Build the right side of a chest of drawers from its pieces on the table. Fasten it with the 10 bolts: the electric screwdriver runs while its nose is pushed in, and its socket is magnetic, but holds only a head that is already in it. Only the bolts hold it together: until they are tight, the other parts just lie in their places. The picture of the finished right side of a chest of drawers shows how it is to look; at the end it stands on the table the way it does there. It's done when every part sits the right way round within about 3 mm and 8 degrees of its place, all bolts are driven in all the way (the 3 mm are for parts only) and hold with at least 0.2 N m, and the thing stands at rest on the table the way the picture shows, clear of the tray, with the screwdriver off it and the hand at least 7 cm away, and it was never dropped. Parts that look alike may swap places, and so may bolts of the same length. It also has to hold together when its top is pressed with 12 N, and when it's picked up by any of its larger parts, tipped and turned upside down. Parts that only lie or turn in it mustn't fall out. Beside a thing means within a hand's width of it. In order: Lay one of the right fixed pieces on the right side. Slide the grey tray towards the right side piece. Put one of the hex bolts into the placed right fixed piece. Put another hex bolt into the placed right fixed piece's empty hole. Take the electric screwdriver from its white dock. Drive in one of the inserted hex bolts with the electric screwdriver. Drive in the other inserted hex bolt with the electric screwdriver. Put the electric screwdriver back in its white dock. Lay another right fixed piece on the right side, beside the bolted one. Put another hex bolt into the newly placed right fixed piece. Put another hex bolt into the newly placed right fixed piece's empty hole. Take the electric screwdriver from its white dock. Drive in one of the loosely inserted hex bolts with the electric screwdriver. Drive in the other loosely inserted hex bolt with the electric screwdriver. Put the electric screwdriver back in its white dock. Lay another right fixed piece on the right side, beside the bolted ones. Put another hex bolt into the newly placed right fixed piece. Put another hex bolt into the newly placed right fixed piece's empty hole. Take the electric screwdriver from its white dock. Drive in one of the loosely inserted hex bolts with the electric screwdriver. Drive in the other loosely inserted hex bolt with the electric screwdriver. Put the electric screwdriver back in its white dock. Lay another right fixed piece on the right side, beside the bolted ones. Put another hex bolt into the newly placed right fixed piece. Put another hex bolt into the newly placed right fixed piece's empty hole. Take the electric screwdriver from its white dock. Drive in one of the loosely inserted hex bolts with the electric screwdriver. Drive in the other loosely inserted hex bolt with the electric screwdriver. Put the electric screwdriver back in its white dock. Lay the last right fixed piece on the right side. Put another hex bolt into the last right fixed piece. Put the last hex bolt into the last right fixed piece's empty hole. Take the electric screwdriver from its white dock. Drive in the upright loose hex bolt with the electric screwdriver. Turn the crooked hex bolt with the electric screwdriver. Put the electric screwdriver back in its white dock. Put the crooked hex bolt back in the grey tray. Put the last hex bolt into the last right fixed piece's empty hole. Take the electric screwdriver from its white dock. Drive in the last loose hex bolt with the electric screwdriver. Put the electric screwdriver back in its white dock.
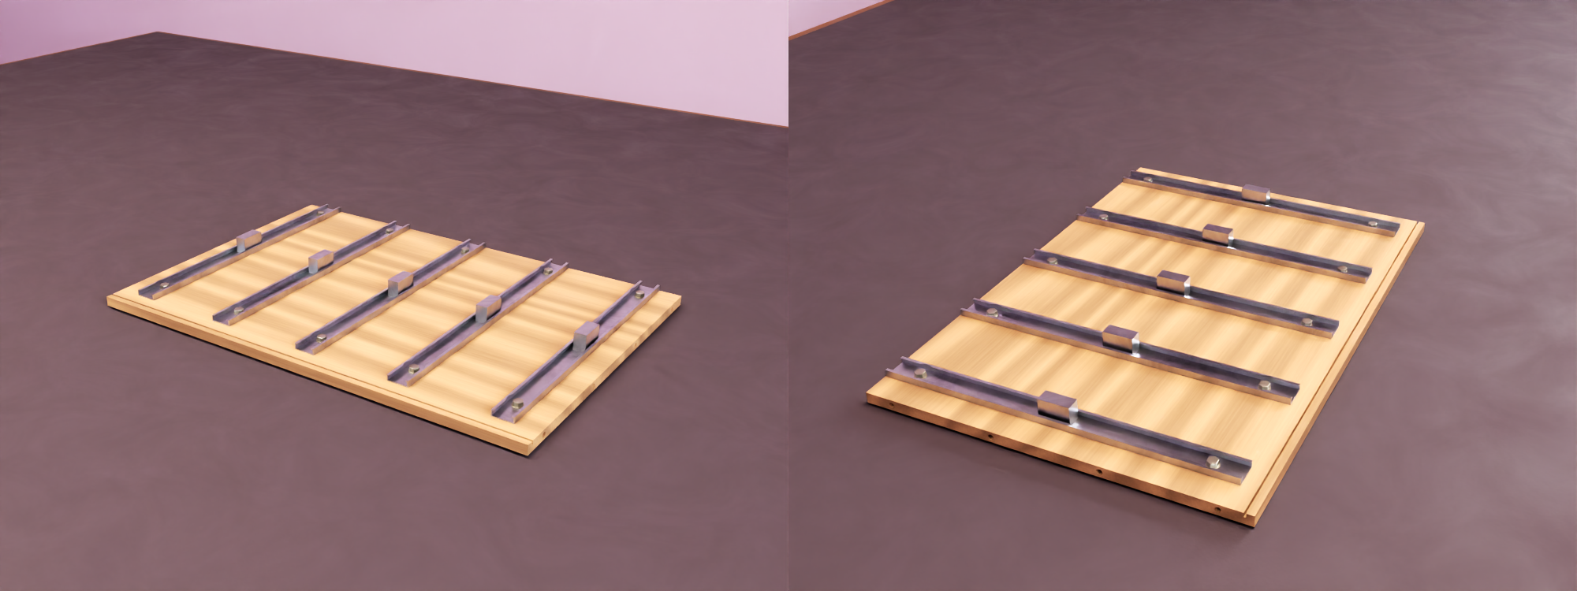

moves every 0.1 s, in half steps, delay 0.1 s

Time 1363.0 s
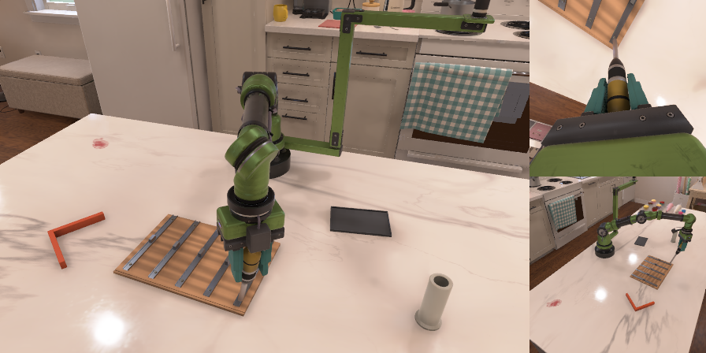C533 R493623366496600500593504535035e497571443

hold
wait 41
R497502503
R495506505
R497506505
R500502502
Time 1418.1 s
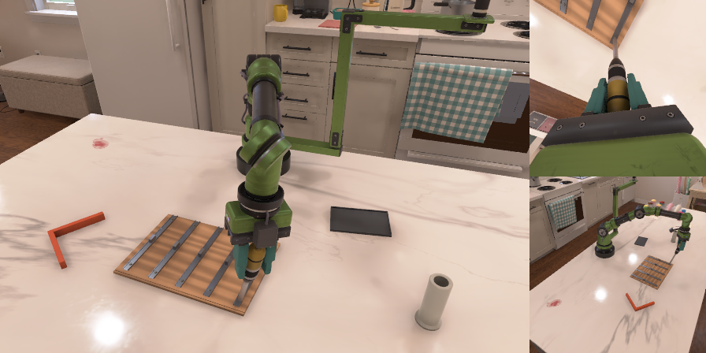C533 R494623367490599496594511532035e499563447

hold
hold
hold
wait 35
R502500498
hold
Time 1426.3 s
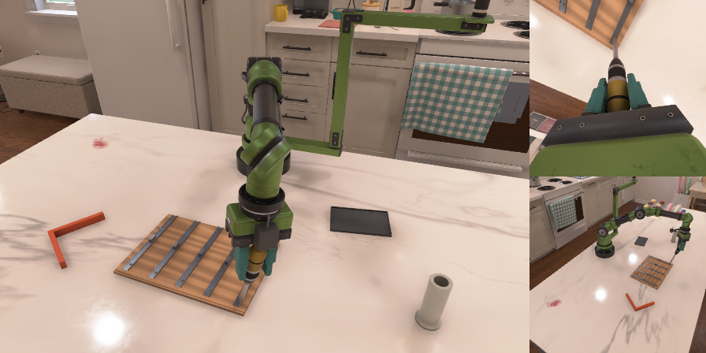C533 R494624367490599496594511532035e500564447

hold
hold
hold
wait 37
R500502500
R500498500
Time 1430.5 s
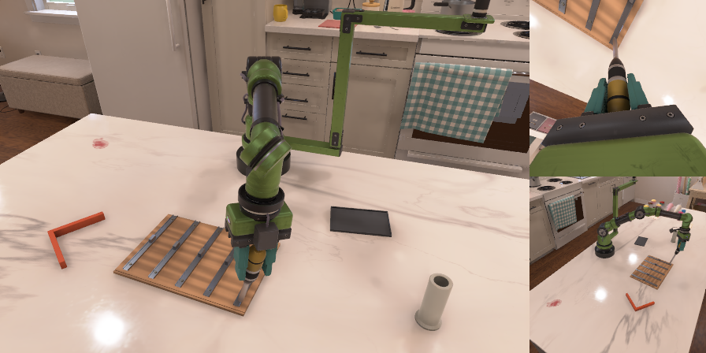C533 R494624367490599496594511532035e499564447

R502494498
R502492498
hold
hold
hold
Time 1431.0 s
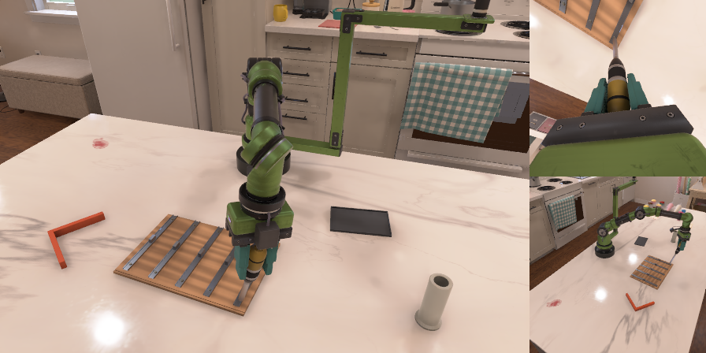C533 R494623367490599496594511532035e500565447

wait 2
R498498502498500500500
R492494507493500494500
R486490515486500491500
R485490523482500488500
R486490528481500486500
R483490529479502485500
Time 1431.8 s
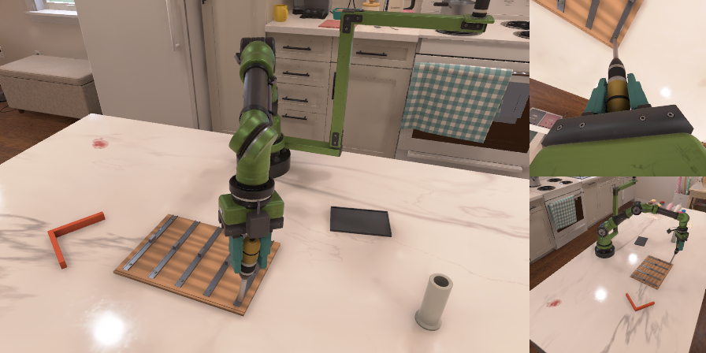C533 R492622370496599487595508531035e496554454

R483490529479502485500
R484494525483500486500
R486496519486500491500
R491498512
hold
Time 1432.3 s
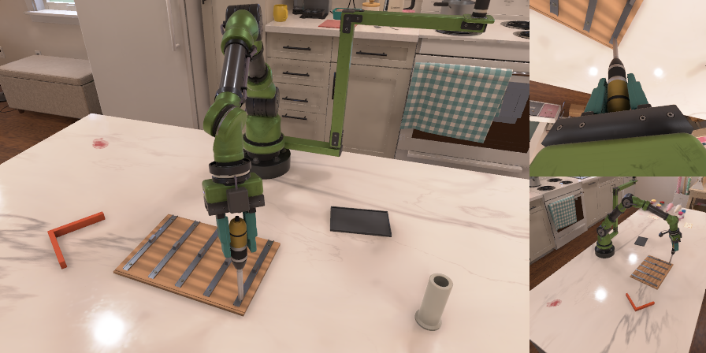C533 R488621377508595470596502529035e489542468

hold
hold
hold
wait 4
R500496500498500500500
R500490500
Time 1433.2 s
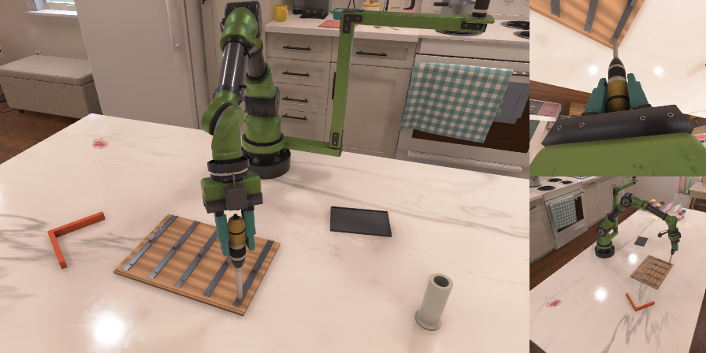C533 R487620377508595469596502529035e489542469

R500484500500500498500
R496474501501500494500
R489464504503500488500
R479452512506500475500
R471442520505500458500
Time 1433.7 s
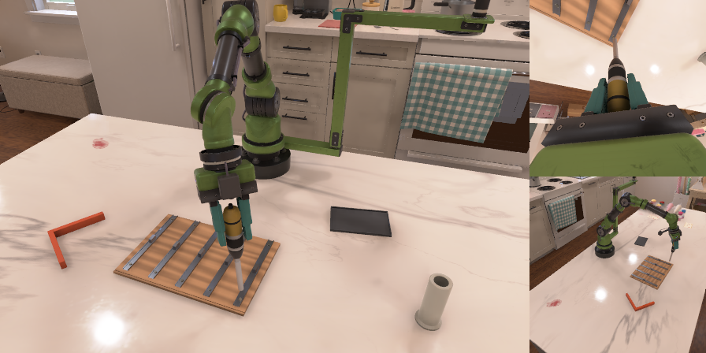C533 R486614378515594470595495529035e488541470

R464434523498500444500
R462430522489500436500
R458432522477502438500
R458434522468504442500
R462438516464504451500
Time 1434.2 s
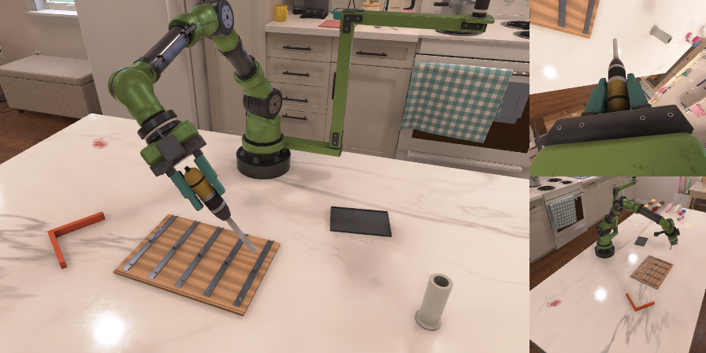C533 R476596384559570461580450533035e472542476

R469448512466504460500
R480466508475504474500
R487482505485504486500
hold
R498498500
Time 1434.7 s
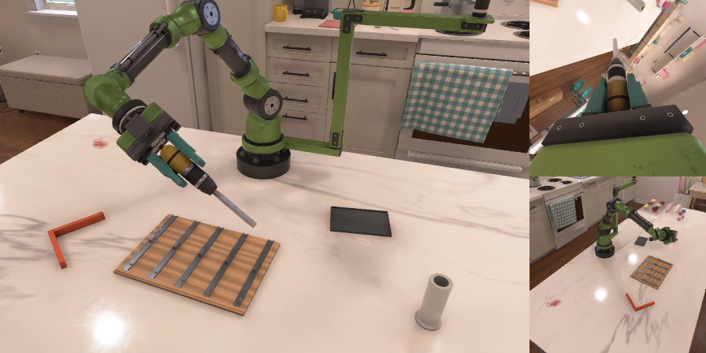C533 R469586386573541445567440543035e463542484

hold
hold
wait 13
R502500500
R504506499503500503500
R510514494510498510500
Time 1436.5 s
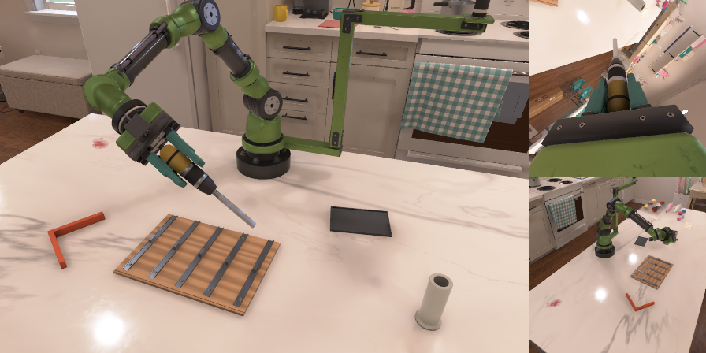C533 R469586386573542446567440543035e463542484

R521530486520496523500
R533546481529496535500
R541558474533498546500
R543564471531498554500
R543566471524500560500
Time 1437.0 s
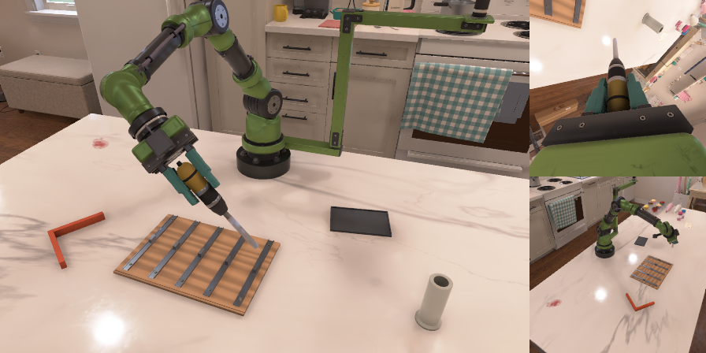C533 R476597382559569459580451534035e470542477

R541564470515500561500
R539558472506500557500
R532554474500500547500
R522544482497498530500
R512536490497498514500
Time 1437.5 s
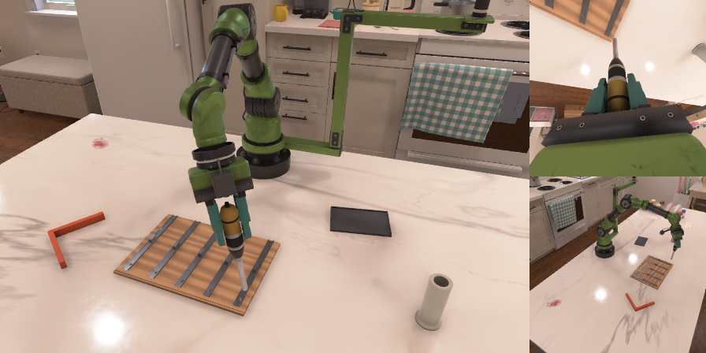C533 R487614374515594469595495529035e487543468

R503522497499500506500
R502512500
hold
hold
hold
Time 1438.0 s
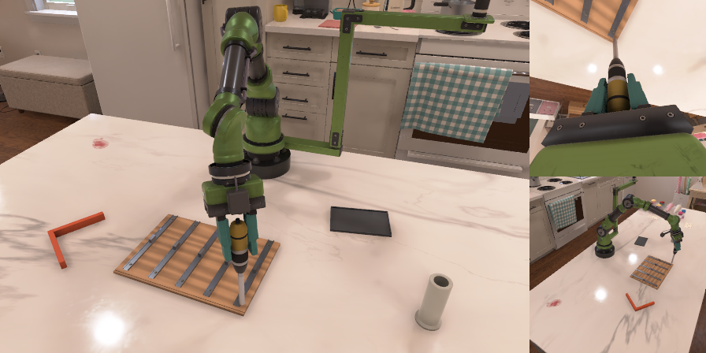C533 R488620373508594468595502530035e489544466

hold
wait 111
R495500503
R490500508
R485502511
R483504513
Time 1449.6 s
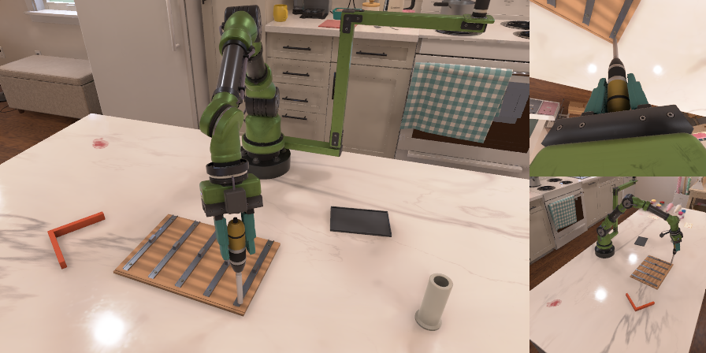C533 R487620374509594468595501530035e489543466

R485506511
R493504505
R498504502
hold
hold
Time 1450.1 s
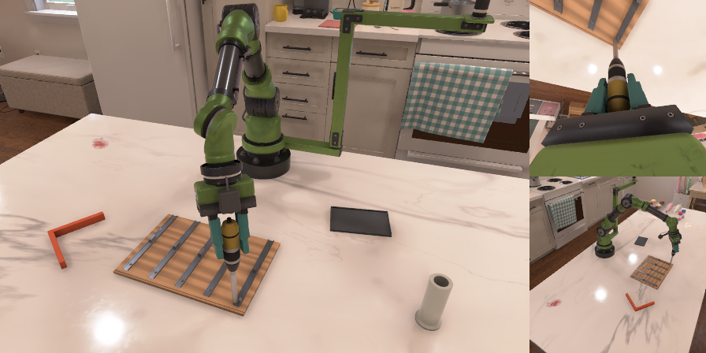C533 R485621376509594468595501530035e488543468

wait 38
R502498500
R506498499
R509498498
R507500497
R507500497
R507498497
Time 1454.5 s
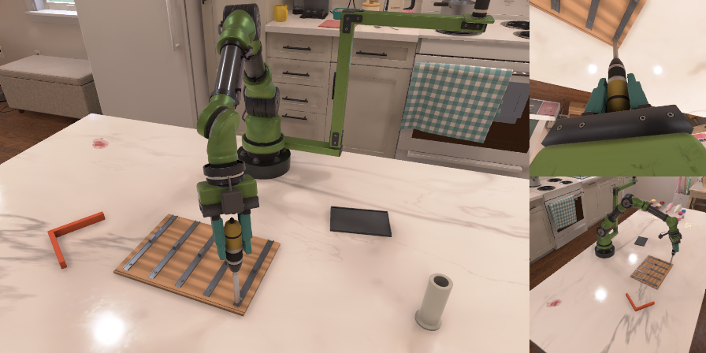C533 R486621375509594468595501530035e488543467

R508498500
R508498500
R510498500
R503500503
R503500503
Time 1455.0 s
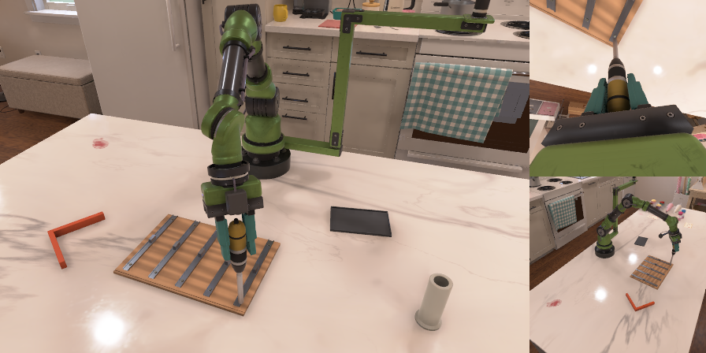C533 R488621375509594468595501530035e489543467

R503498503
R505498503
R503498505
R503500505
R501498504
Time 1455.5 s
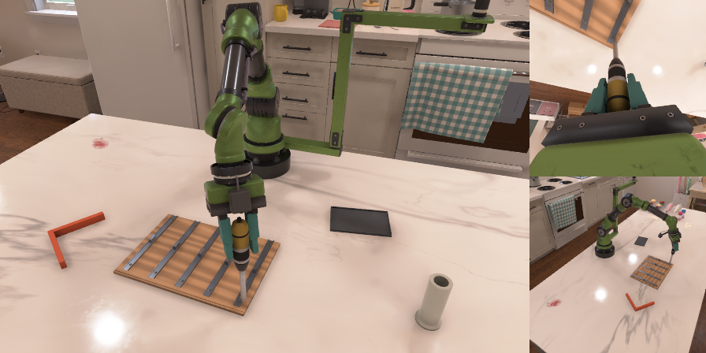C533 R489621376509594468595501530035e489542468

R501498504
R501498504
R501498504
hold
hold
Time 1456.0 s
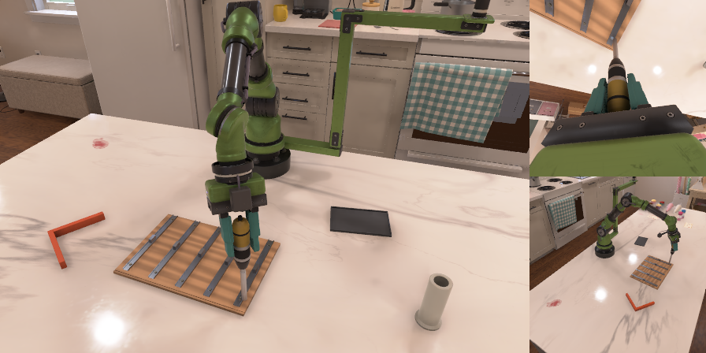C533 R489621377509594468595501530035e490542469

hold
hold
hold
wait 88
R500496500
R500492500
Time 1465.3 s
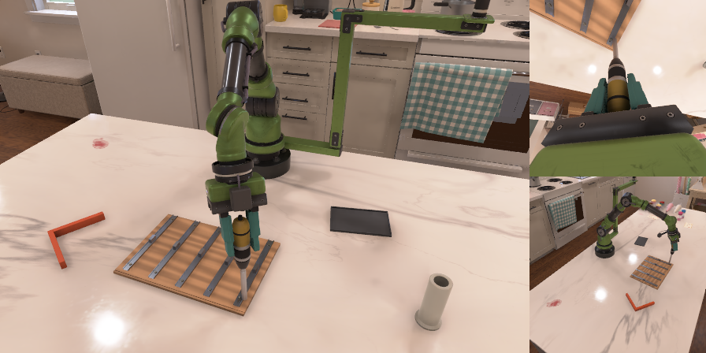C533 R489621377509594468595501530035e490542469

R509482496500498500500
R531468490498494500500
R554460487498490502500
R578460482496486501500
R596462480496484499500
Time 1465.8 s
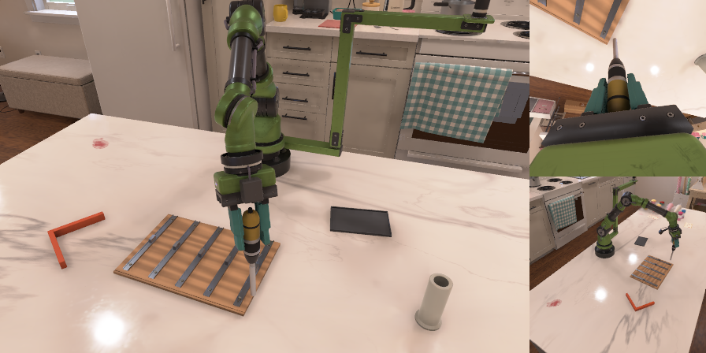C533 R496615376510594468594502534035e492541469

R604464482496484499500
R606464482494484501500
R610462485494484499500
R611462490494486499500
R610464492494486499500
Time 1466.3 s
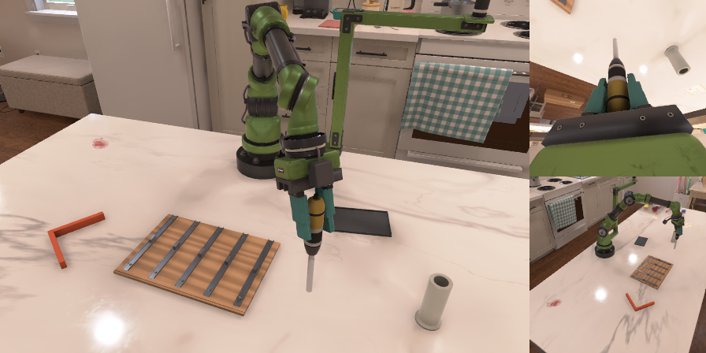C533 R523605371515593466588504548035e500543467

R610464493495486497500
R608466495495486497500
R609466499495486497500
R610464504495488497500
R605468505495488497500
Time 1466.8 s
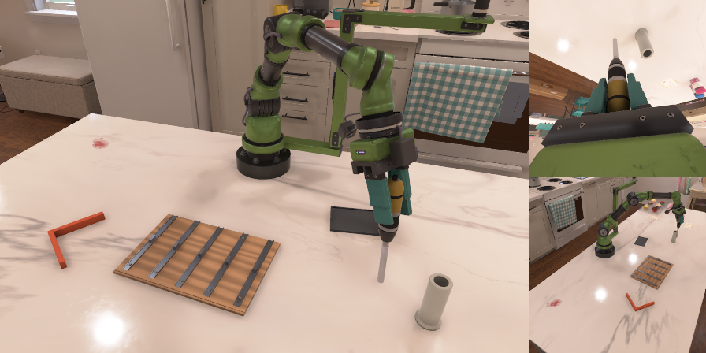C533 R553596370521591464581505558035e512548462

R593486504497490497500
R571512501500492498500
R542544495504496501500
R523568489508498502500
R513582488509500504500
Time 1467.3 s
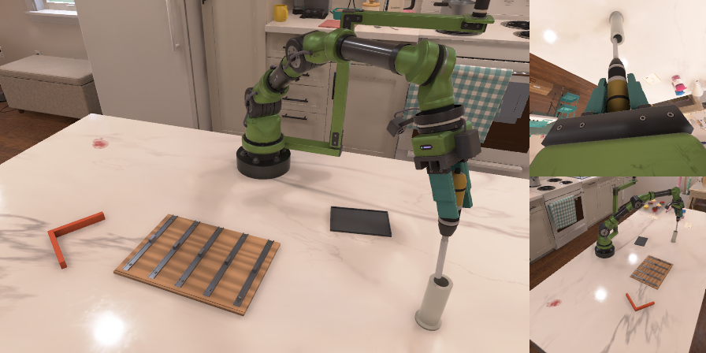C533 R575597370525590465576504565035e523557457

R508582490511500506500
R507576487509500506500
R505562489507500504500
R502544492
R501530496502500500500
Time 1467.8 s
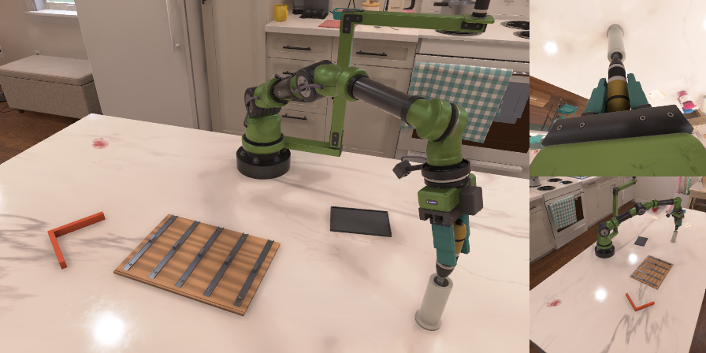C533 R578618367521594473576502565035e528570450

R500520498
R502514500
R500508500
hold
hold
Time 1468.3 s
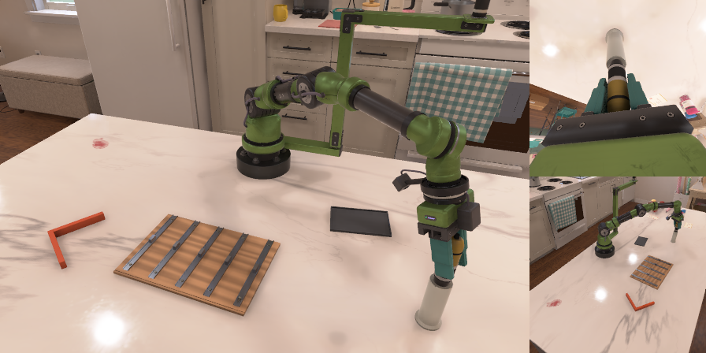C533 R578623367521594474576501565035e528572449

R498502498
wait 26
R498502498500500502517
hold
hold
hold
R500502500
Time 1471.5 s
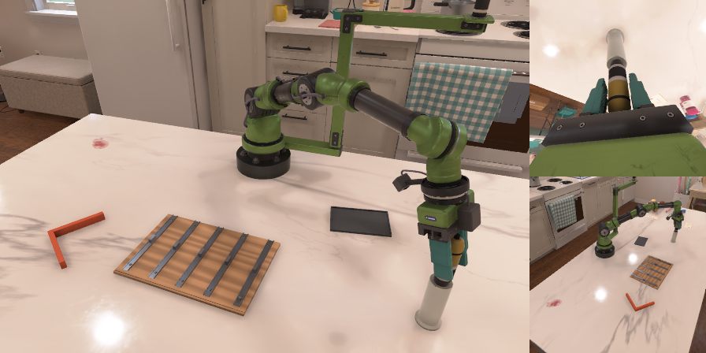C533 R578623366520595474576501565047e529573449

hold
R500496500498500500500
R500488500497500497500
R500472502495500495500
R500444500488500491500
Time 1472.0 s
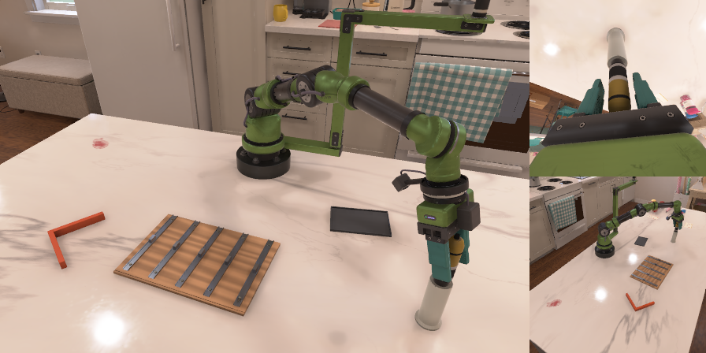C533 R578622366521594473576502565052e528571450

R498422498480500489500
R492410498478502489500
R474416498486508491538
R446444496497514495500
R421480495506518499500
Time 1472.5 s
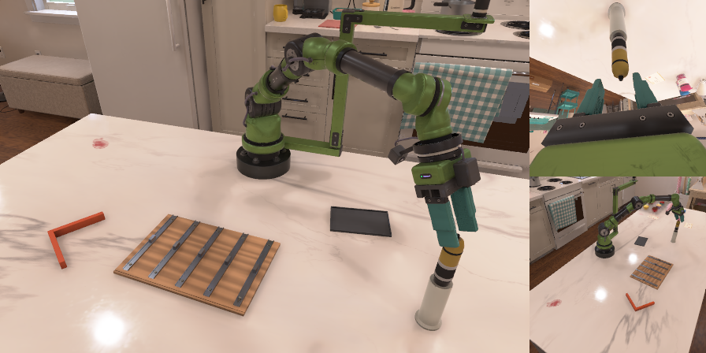C533 R575603366528587459578505562052e521556457

R410518499512522503500
R405548502516524503500
R407566504518524504500
R408570506516524503500
R406564510516526503500
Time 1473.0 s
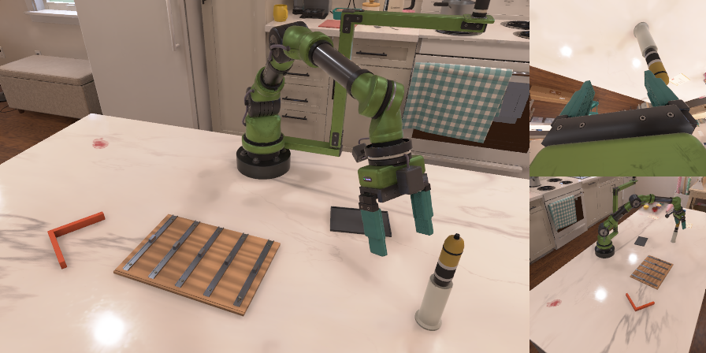C533 R552609366519591464589500546090e513551459

R403556513518528504500
R399554515520530504500
R394552516520532502500
R393550520518532502500
R396548524518532502500
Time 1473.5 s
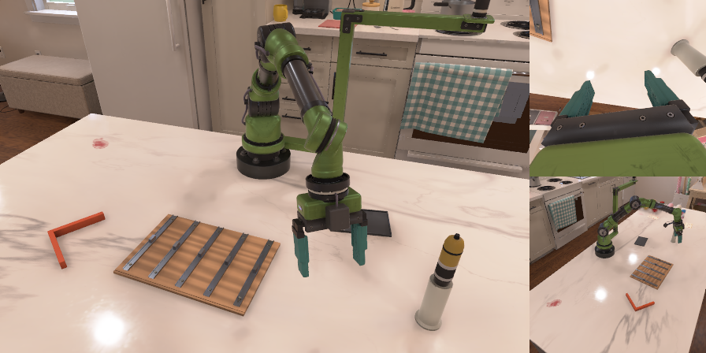C533 R525624369508597475598497520090e505551458

R396546526516532501500
R397548529516534501500
R401550531518536502500
R407552533516536501500
R411552534514534501500
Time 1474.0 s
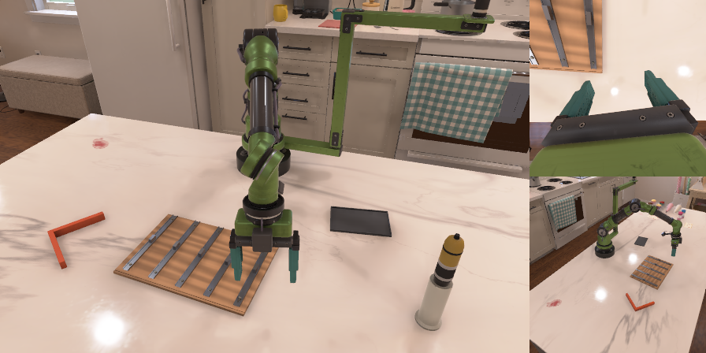C533 R497638377501599490599498488090e497553455

R421550532513530499500
R444546522510522500500
R466538513506514501500
R487526505
R496514501
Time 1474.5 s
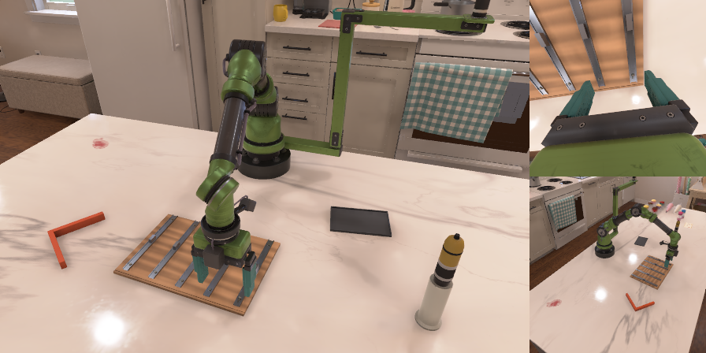C533 R480650383500600500594500465090e491558452

hold
R500500498500500500500
hold
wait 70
R500500500500500500497
R500506500
